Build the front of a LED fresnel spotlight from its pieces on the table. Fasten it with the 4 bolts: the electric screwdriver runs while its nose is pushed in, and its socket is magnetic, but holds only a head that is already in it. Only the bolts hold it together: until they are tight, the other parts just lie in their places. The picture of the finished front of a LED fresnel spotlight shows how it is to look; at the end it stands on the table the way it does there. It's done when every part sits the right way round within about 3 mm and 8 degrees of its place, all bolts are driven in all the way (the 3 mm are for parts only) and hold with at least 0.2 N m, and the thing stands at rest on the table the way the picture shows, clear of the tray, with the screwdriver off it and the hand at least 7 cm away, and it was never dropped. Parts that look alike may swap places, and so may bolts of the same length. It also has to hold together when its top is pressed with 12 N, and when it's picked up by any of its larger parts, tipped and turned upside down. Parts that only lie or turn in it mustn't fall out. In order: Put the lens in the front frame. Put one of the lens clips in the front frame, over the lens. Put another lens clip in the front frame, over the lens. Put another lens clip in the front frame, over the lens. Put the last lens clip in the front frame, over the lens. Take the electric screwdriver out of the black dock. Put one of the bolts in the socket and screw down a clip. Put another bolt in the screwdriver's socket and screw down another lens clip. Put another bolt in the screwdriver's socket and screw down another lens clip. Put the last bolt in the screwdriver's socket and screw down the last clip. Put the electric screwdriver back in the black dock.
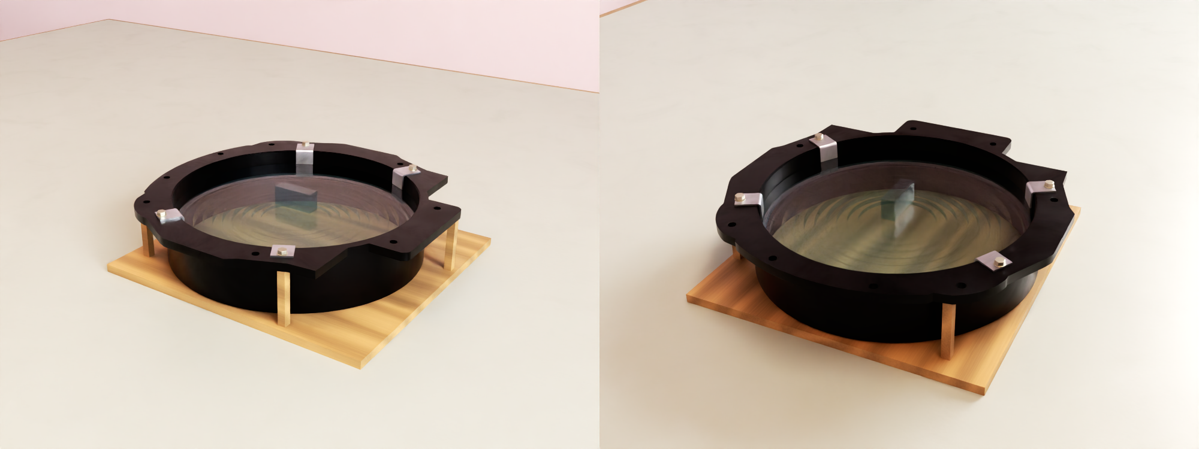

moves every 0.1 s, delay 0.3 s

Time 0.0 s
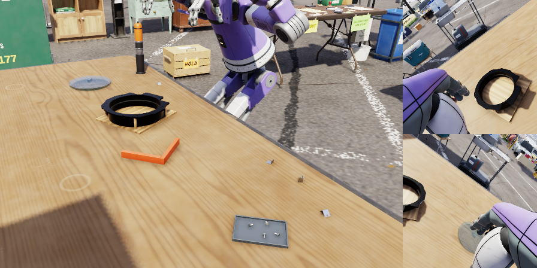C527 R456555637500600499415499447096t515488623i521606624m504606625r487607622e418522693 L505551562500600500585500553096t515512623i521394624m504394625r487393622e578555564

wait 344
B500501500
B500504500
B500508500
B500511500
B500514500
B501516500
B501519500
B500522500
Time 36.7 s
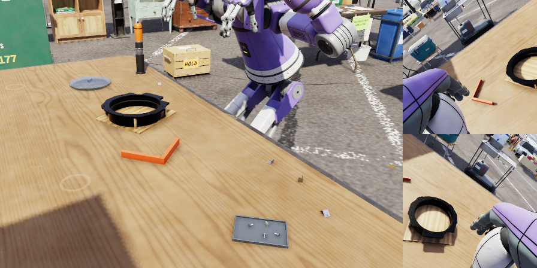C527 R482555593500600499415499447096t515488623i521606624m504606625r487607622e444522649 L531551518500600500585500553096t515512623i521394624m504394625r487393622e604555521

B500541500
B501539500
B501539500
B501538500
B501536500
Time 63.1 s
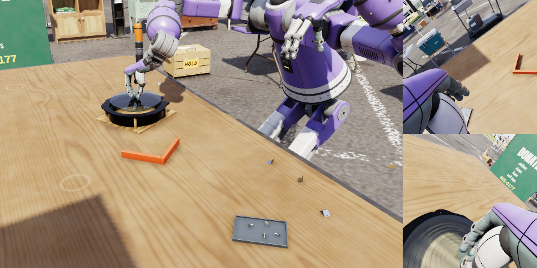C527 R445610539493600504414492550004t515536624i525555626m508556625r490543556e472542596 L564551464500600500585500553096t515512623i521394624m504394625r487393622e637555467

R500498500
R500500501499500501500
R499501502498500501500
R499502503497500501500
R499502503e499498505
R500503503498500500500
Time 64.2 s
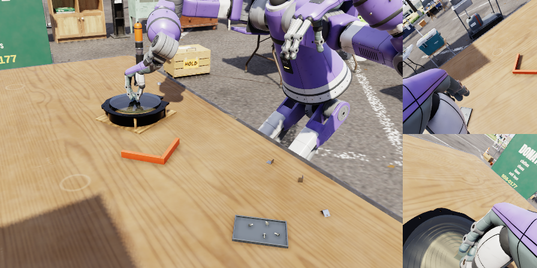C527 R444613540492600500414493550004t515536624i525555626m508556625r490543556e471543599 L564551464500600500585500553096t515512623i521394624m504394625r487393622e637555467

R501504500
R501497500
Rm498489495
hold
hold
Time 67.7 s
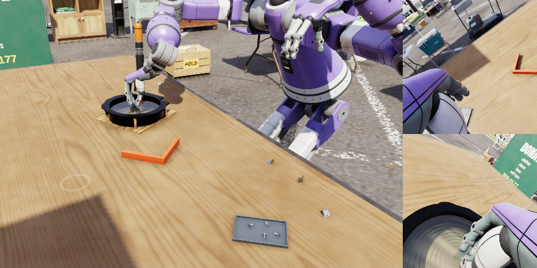C527 R444618540492600500414493550004t516536624i525555626m507556626r490543556e471546598 L564551464500600500585500553096t515512623i521394624m504394625r487393622e637555467

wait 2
Rt502520492
hold
R500500500t502516494i498492497m499492496
Rt501506498i499497499m499497498
Rt500499500i500501500m500501500
Rt500499500i500501500m500501500
Rt500499500i500502500m500502500
Rt500498500i500502500m500502500
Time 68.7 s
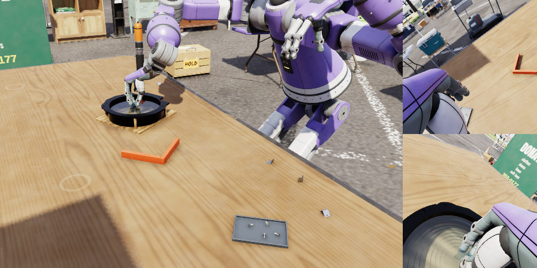C527 R444618540492600500414493550006t516535624i525556626m507556626r490543556e471547598 L564551464500600500585500553096t515512623i521394624m504394625r487393622e637555467

Rt500495500i500506500m500506500r500500501
Rt500492500i499509500m500509500r500499505
Rt500495500
Rr500499505
Rr500499505
Rm500500499r500499504
Rr500499503
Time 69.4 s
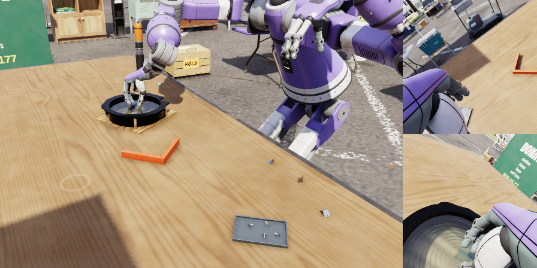C527 R444618540492600500414493550023t515527625i524565626m507566626r490542560e471547598 L564551464500600500585500553096t515512623i521394624m504394625r487393622e637555467

R500496500
R501491500
R500483500
R500477500
R499479499
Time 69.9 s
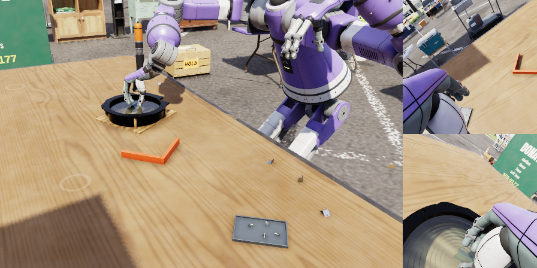C527 R444618540492600500414493550025t515527624i524567626m507567625r490540565e471546598 L564551464500600500585500553096t515512623i521394624m504394625r487393622e637555467

R500486500
R500493500
hold
hold
hold
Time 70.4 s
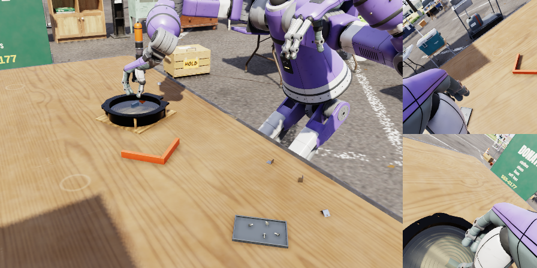C527 R444609540492600500414493550025t515527624i524567626m507567625r490540566e471542600 L564551464500600500585500553096t515512623i521394624m504394625r487393622e637555467

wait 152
Rt500499500i500502500m500499500
Rt500491502i499511502m499493496
Rt500477502i496525502m498481478
Rt500468500i493531499m499480462
Rt500471497i494526496m502489461
Ri495514496m502496474
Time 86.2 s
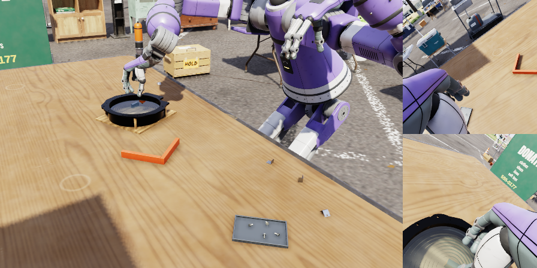C527 R444608540492600500414493550031t515521626i523574627m506561622r490540566e471542600 L564551464500600500585500553096t515512623i521394624m504394625r487393622e637555467

Rm500499489
Rm500499495
hold
hold
hold
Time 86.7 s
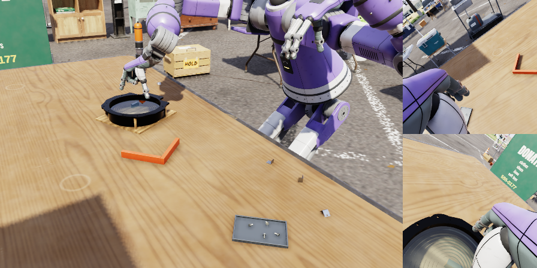C527 R444608540492600500414493550071t515489623i515605624m506544576r490540566e471542600 L564551464500600500585500553096t515512623i521394624m504394625r487393622e637555467

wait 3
Rt500507501i500498501
R501500499t500513502i500492502
R503500497499498499500t500514500i500489502
R507501494498496497500t500512494i500488500
R510501493498495495500t500511488i500489494
R511501492498495494500t501511484i500490489e500497501
R512501491497494494500t501510488i501489484
R513500490497493494500t501512493i501490488
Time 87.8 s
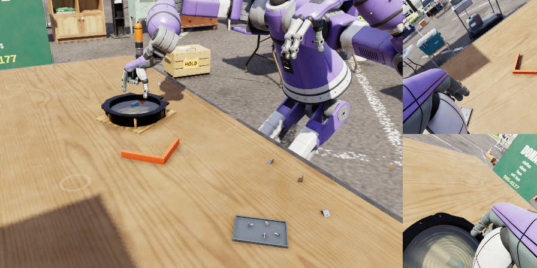C527 R445608539494600498412496548049t515504623i515593626m506544574r490540566e471542600 L564551464500600500585500553096t515512623i521394624m504394625r487393622e637555467

R512499490497493494500t501510498i501490494
R512500490498494493500t501510499i501490498
R511500490498494493500i501494500
R511500491498493493500i500495500
R510500492497493493500t499494500i500498499
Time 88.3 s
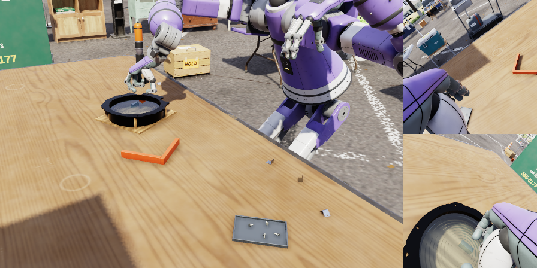C527 R452609534505600494408507538022t517522607i516575608m506544574r490540566e471542601 L564551464500600500585500553096t515512623i521394624m504394625r487393622e637555467

R510500492498493493500t500501498i502491496m500500498r500500498
R510500491498493493500t501509496i503486494m500500497r500500497
R512499490497492493500t502516494i503484493m500500497r500500497e500499500
R514498490495491492500t501512496i501491497m500500497r500500497
R519495487491486488500t499494504i497511506m500500502r500500503
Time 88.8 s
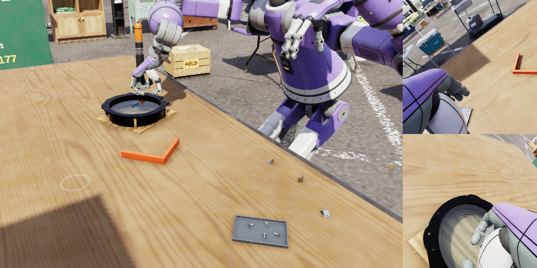C527 R459608529520598492405521525011t517527605i518562605m506544573r490540564e471543601 L564551464500600500585500553096t515512623i521394624m504394625r487393622e637555467

R522492485487481485500t499490504m500500502
R518486489483478484500t499491503m500500502
R509483498481478485500t500496501m500500502
R496483512478480488500t500499501i500501500e499513547
R486486524476483490500
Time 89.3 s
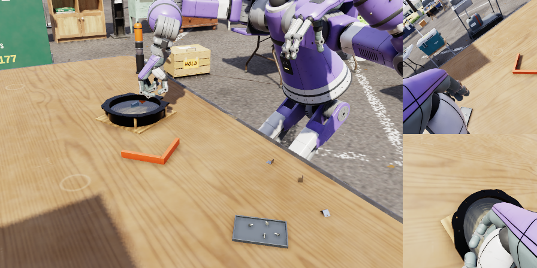C527 R468606523539591488408539501005t517532605i518562607m506544572r490540565e470544604 L564551464500600500585500553096t515512623i521394624m504394625r487393622e637555466

R477492536476487494500
R472498545478491498500
R472503550482496502500e518513559
R476506550486499504500
R479509551489500505500
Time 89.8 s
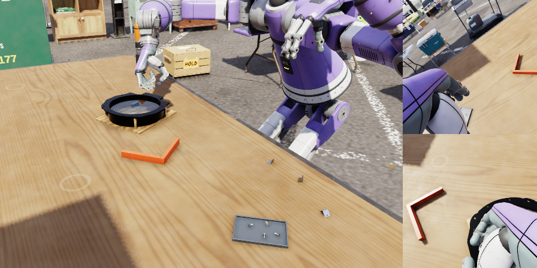C527 R466598530562574474424547455010t517529606i518565608m506543574r490540566e470552628 L564551464500600500585500553096t515512623i521394624m504394625r487393622e637555467

R480512553491501505500
R483512553493502506500
R485513552494503507500
R489513551496503507500
R492513551498504507500
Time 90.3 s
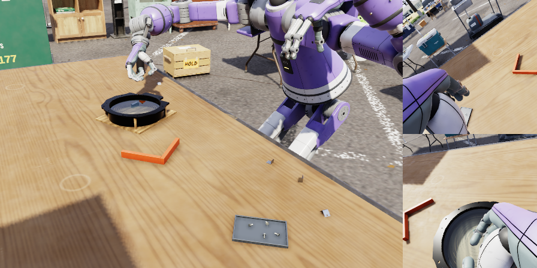C527 R453601555558569458423529443010t517529606i518565608m506543574r490540566e480557655 L564551464500600500585500553096t515512623i521394624m504394625r487393622e637555467

R495513552499504507500
R496512551499504507500
R499512552500504508500
R502512553501505508500
R504512552503505508500
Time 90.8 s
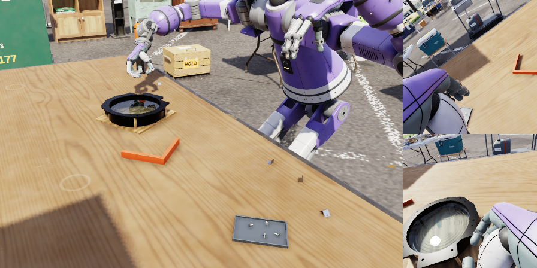C527 R446608582546573449417515447010t517529606i518565608m506543574r490540566e494554673 L564551464500600500585500553096t515512623i521394624m504394625r487393622e637555467

R506512553505504507500
R509509553506504507500e530487515
R510507552505504507500
R511508553505504508500
R509512551506504507500
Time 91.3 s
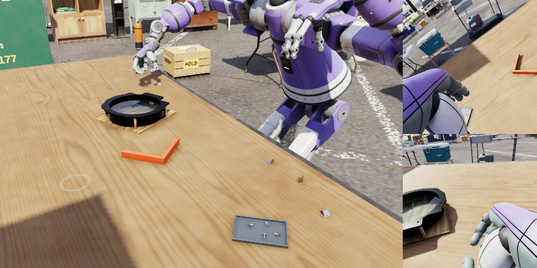C527 R446615612529581449411504455010t517529606i518565608m506543574r490540566e511544685 L564551464500600500585500553096t515512623i521394624m504394625r487393622e637555467

R507523540505503505500e519508508
R504531525503502503500
R501528510e501519501
R501521505
R500508501
